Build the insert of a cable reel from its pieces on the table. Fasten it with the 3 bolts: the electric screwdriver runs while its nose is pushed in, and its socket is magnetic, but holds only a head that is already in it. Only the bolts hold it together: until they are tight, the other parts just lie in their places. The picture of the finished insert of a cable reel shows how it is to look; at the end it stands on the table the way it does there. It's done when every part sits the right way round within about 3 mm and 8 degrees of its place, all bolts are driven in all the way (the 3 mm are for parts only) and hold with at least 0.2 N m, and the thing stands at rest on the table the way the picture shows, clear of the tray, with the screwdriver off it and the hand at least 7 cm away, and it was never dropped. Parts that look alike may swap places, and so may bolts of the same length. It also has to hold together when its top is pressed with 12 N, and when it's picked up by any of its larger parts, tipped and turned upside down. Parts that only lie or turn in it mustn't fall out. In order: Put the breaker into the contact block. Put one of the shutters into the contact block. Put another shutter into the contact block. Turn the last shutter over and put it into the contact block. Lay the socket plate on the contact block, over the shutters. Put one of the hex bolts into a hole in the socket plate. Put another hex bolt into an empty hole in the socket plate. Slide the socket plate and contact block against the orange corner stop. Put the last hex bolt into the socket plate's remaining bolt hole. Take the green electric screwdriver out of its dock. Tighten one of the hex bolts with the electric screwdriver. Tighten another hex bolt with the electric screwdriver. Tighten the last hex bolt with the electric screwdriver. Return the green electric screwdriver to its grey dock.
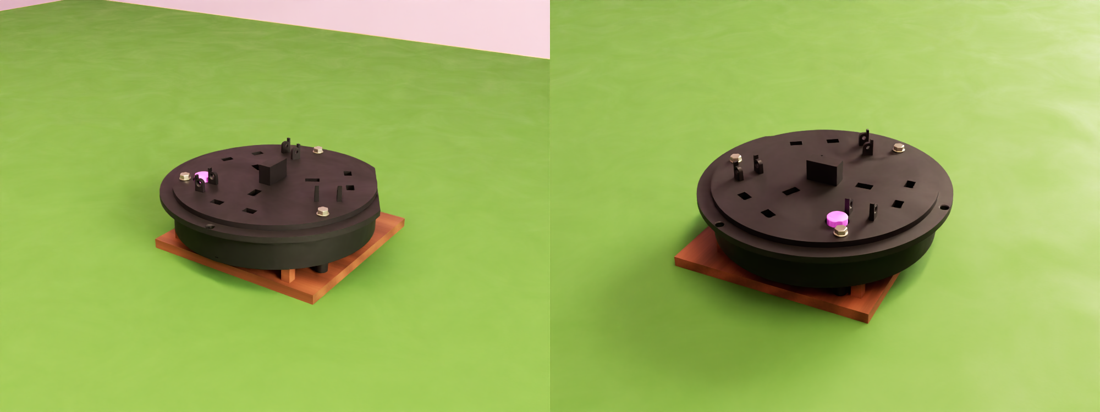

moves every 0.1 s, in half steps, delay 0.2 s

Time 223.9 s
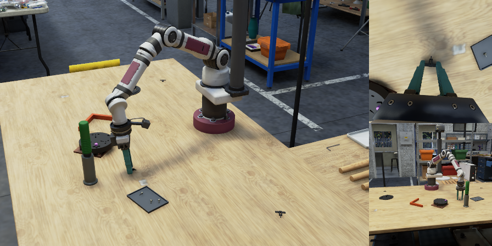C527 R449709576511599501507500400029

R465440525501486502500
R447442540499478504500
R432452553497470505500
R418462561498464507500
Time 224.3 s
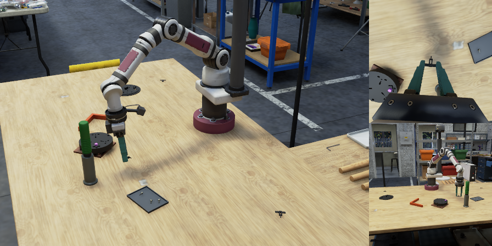C527 R443698579510600501515499401029

R409472568500462506500
R406482571500462508500
R406496571498460509500
R409510566498462509500
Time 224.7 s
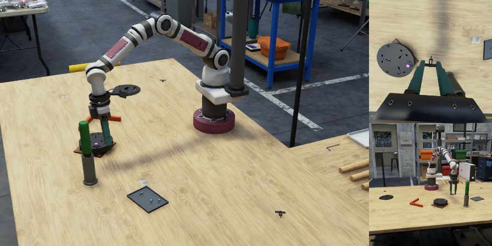C527 R426690592506600501539498408029

R421524558498466509500
R437534547498472507500
R457538531499482504500
R476538517499490504500
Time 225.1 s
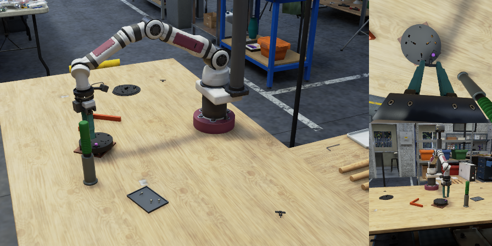C527 R409693605501600500561499421029

R490532507
R496522501
hold
R500502500
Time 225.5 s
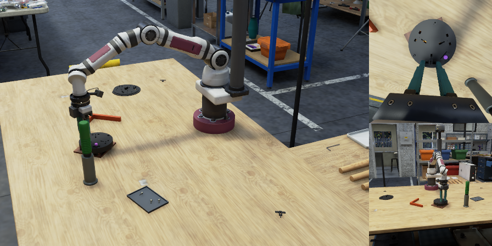C527 R405700608500600499566500425029

hold
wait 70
R501502498502500499500
R501504498
R501506498
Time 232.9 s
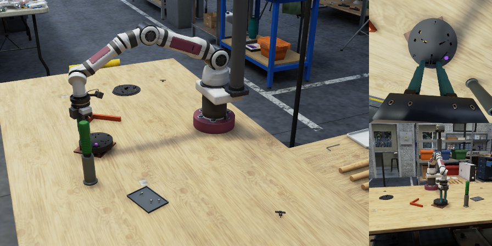C527 R405700608499600499566500425029

R501508498499500498500
R502508499
R500508500
hold
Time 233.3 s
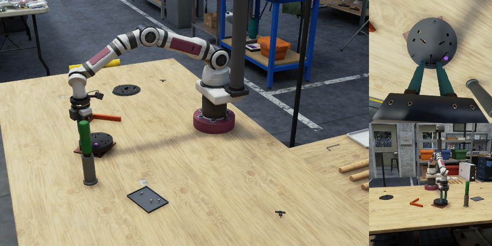C527 R405701608500600500566500425029

R502504501
hold
hold
R500502500502500499500
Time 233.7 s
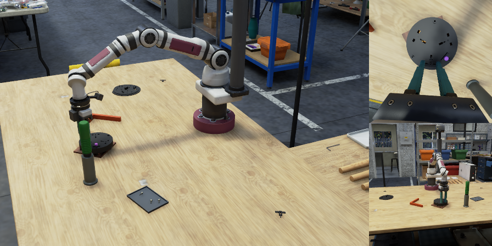C527 R405702608500600500566500425029

hold
hold
hold
hold
